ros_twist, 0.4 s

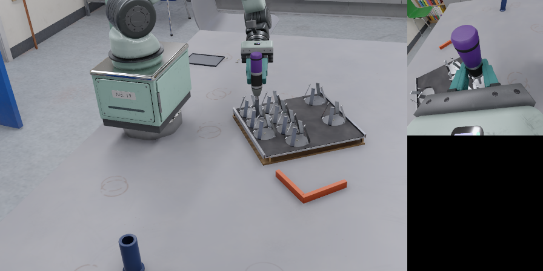R 341 48 177, 21 -84 -49, -97 -24 0, 33. Camera 714 -1230 812, -34 78 -52, 93 36 -7

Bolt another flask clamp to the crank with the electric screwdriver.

twist: {linear: {x: 0.000, y: 0.004, z: -0.033}, angular: {x: 0.00, y: 0.00, z: 0.00}}
gripper: {position: 0.000}
